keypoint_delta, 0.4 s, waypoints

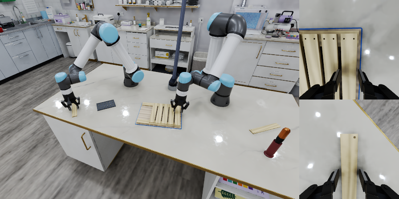R -631 779 950, 0 100 0, -93 0 -37, 48. L 194 758 871, -7 100 0, 98 7 -16, 42. Camera 805, -2 60 80, 100 3 0

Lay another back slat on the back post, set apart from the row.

R500501500485500494515500506 L500500500
